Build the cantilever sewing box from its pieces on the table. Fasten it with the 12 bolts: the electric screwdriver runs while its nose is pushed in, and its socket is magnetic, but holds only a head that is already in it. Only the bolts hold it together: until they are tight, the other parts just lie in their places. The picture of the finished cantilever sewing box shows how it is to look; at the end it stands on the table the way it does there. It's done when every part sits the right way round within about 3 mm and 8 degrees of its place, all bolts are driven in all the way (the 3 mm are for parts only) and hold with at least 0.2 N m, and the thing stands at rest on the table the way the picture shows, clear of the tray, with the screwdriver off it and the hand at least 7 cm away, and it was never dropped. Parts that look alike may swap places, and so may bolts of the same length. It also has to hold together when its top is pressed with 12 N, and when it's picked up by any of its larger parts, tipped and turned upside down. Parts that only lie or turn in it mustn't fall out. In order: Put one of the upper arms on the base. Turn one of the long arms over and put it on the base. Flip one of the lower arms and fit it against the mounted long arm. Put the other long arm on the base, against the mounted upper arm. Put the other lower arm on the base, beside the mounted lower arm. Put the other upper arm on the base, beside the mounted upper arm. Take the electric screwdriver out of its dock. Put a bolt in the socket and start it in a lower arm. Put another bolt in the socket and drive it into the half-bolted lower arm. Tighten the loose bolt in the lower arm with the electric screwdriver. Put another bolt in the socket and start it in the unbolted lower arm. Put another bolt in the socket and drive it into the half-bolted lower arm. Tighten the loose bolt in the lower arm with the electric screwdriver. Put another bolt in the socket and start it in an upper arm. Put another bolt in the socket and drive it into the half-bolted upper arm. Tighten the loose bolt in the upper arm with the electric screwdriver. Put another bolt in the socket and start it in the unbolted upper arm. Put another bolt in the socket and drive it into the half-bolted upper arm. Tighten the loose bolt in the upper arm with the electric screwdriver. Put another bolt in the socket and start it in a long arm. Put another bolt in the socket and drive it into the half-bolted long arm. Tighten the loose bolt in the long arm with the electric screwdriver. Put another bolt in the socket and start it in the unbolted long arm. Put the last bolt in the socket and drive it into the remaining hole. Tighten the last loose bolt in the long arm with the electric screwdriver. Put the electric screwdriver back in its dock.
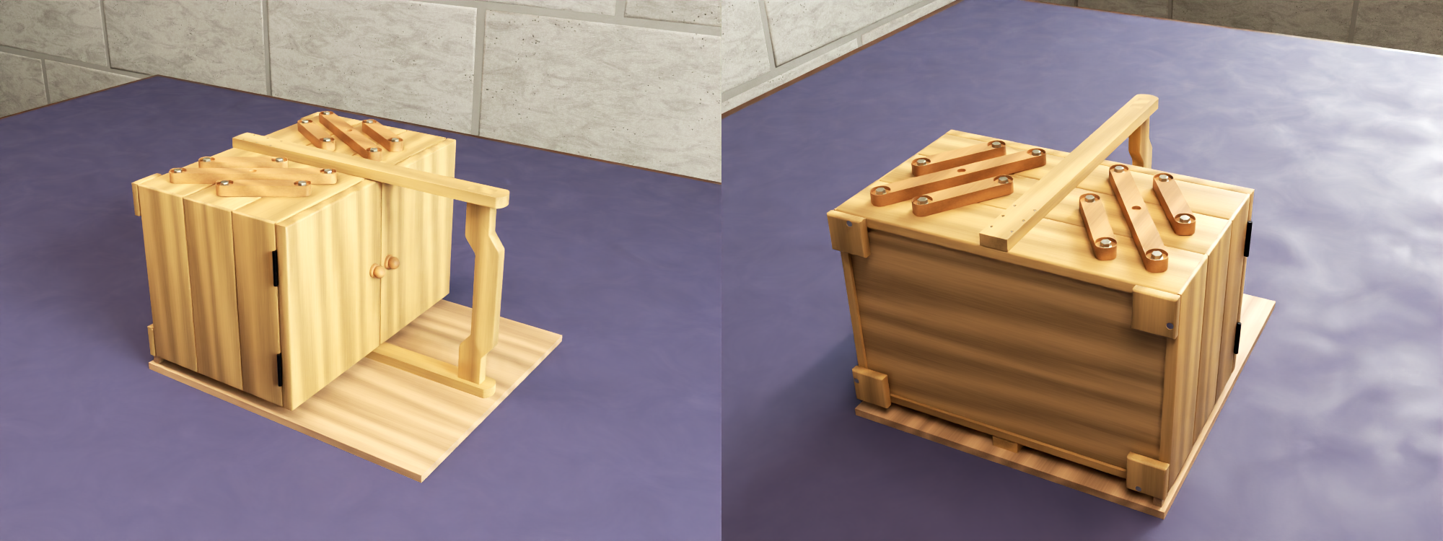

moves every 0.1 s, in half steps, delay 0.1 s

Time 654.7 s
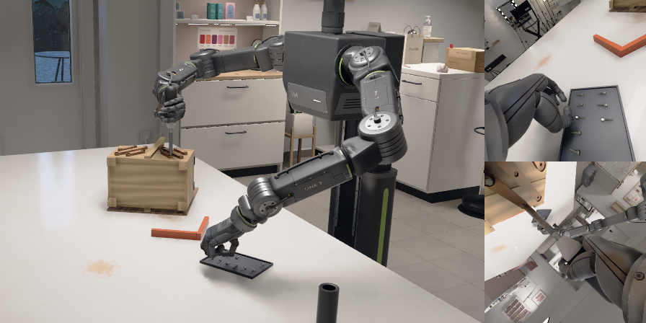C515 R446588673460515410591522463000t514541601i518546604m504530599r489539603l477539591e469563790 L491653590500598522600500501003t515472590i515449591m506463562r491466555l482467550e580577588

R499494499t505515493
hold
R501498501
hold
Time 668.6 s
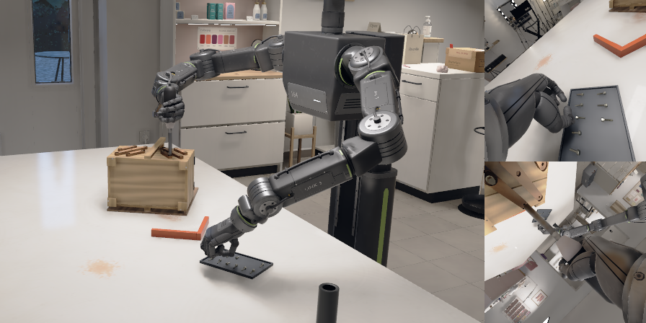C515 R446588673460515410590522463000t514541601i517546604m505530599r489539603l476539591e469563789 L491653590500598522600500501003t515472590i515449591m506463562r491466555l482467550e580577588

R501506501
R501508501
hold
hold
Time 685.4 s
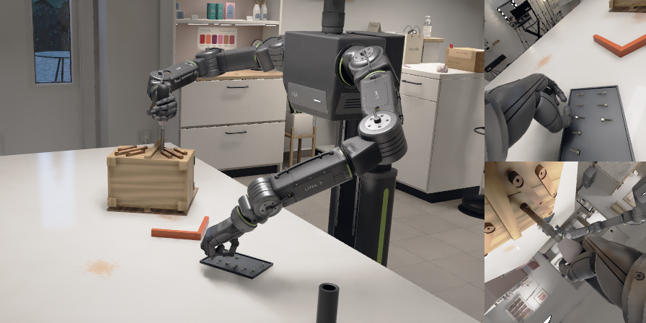C515 R439590686459516410590522463000t513540601i517546604m505530599r489539603l477539590e473563796 L491653590500598522600500501003t515472590i515449591m506463562r491466555l482467550e580577589

hold
hold
R500504503
Rm500500501
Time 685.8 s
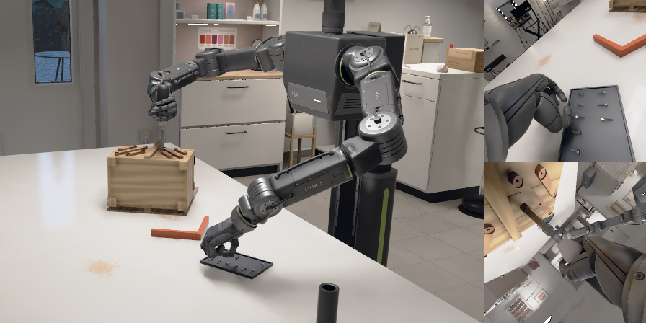C515 R439590686459516410590522463000t513540601i517546604m505530599r489539603l477539591e473563796 L491653590500597522600500501003t515472590i515449591m506463562r491466555l482467550e580577589

R503504503
hold
hold
hold
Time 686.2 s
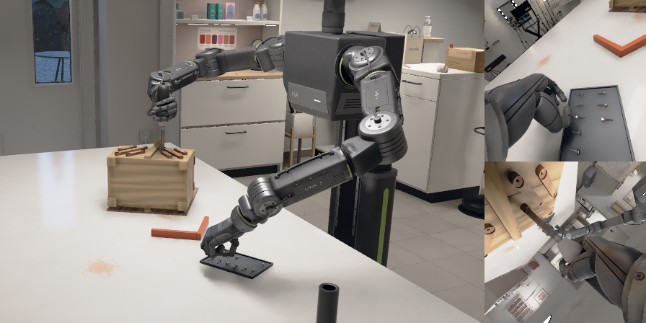C515 R439590686459516410590522463000t513540601i517546604m505530599r489539603l477539591e473563796 L491653590500598522600500501003t515472590i515449591m506463562r491466555l482467550e580577588

hold
hold
hold
hold
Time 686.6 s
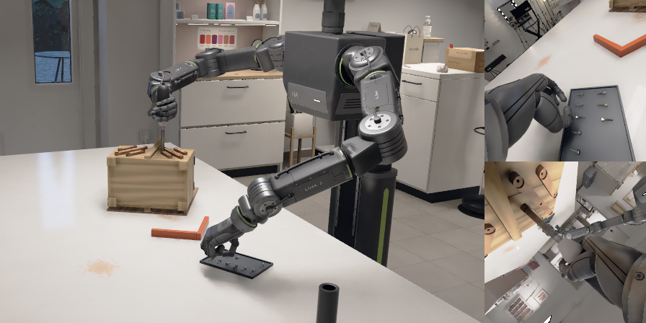C515 R439590686459516410590522463000t513540601i517546604m505530599r489539603l477539591e473563796 L491653590500597522600500501003t515472590i515449591m506463562r491466555l482467550e580577588

hold
R500504503
hold
hold
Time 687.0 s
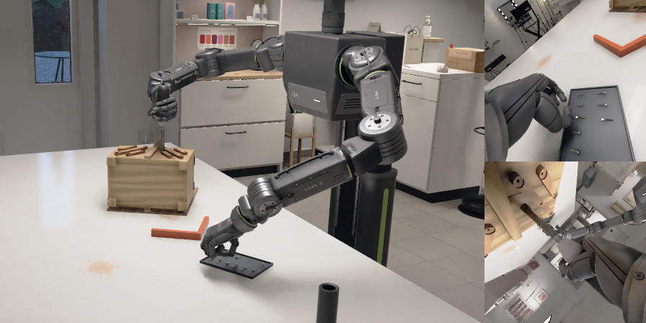C515 R439590686459516410590522463000t513540601i517546604m505530599r489539603l477539591e473563796 L491653590500597522600500501003t515472590i515449591m506463562r491466555l482467550e580577588

hold
hold
hold
hold
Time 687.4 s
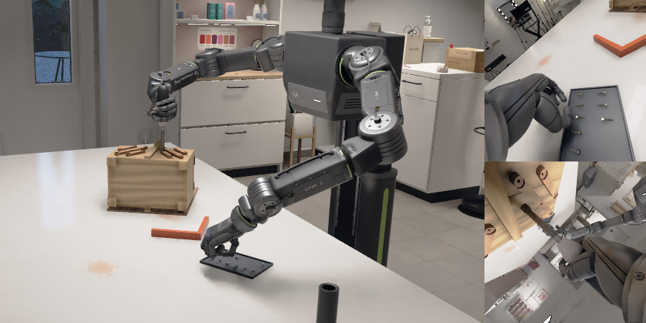C515 R439590686459516410590522463000t513540601i517546604m505530599r489539603l477539591e473563796 L491653590500598522600500501003t515472590i515449591m506463562r491466555l482467550e580577588

R503504503
hold
Rt505516493
hold
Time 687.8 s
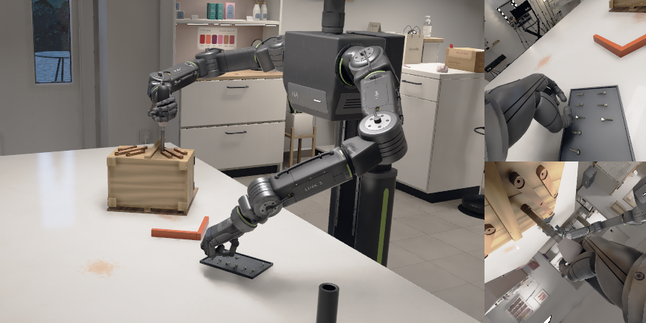C515 R439590686459516410590522463000t513540601i517546604m505530599r489539603l477539591e473563796 L491653590500597522600500501003t515472590i515449591m506463562r491466555l482467550e580577588

hold
Rm500500499
R500500503
R500498503
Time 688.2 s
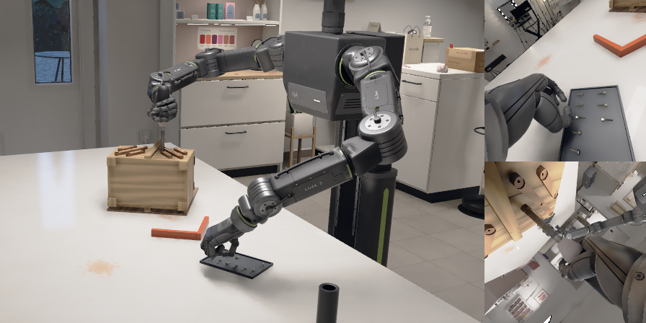C515 R439590686459516410590522463000t513540602i517546604m505530599r489539603l477539591e473563796 L491653590500597522600500501003t515472590i515449591m506463562r491466555l482467550e580577588

R500496503i500482491
R501496504
R503496503
hold
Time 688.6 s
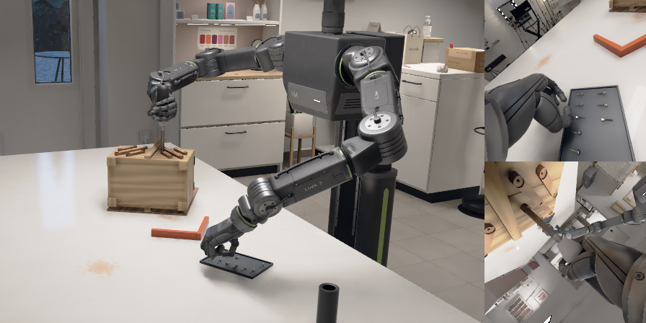C515 R439590686459516410590522463000t514540602i517546604m505530598r489539603l477539591e473563796 L491653590500597522600500501003t515472590i515449591m506463562r491466555l482467550e580577588

Rt504516492l499499500
Rm500500501
hold
hold
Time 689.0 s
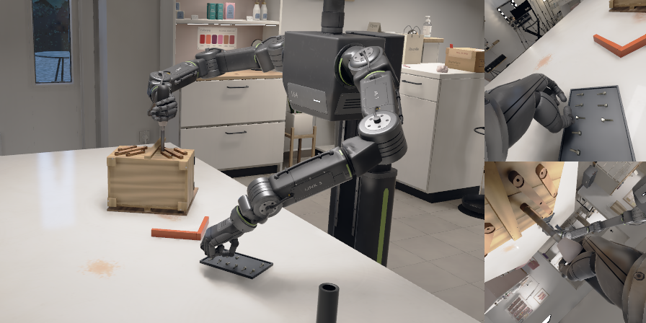C515 R439590686459515410590522463000t514540601i517546604m505530599r489539603l477540591e473563796 L491653590500598522600500501003t515472590i515449591m506463562r491466555l482467550e580577588

hold
R501502501
R501504501
R503506503l500498499
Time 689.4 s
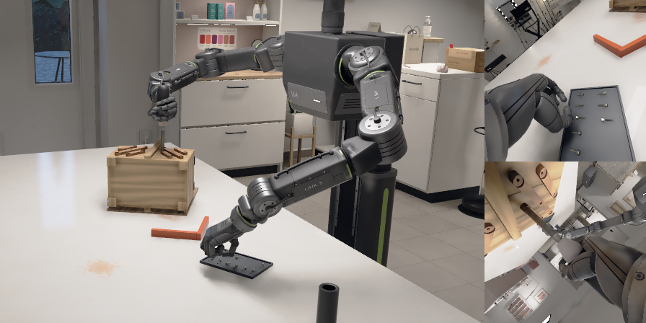C515 R439590686459515410590522463000t514540601i517546604m505530599r489539603l477540591e473563796 L491653590500598522600500501003t515472590i515449591m506463562r491466555l482467550e580577588

R503508503
R500508503
Rm500500499
hold
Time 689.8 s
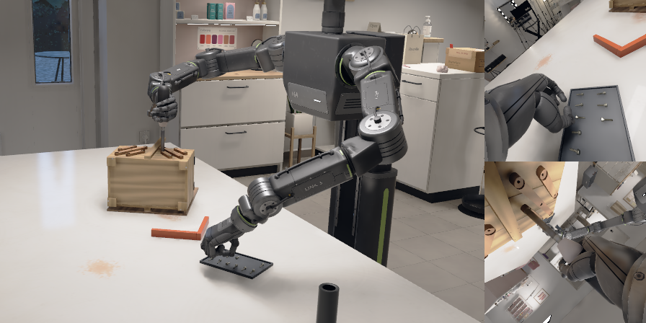C515 R439590686459516410590522463000t514541601i517546604m505530599r489539603l477539590e473563796 L491653590500597522600500501003t515472590i515449591m506463562r491466555l482467550e580577588

Rt504515493l499499500
Rm500499500
hold
R500504503
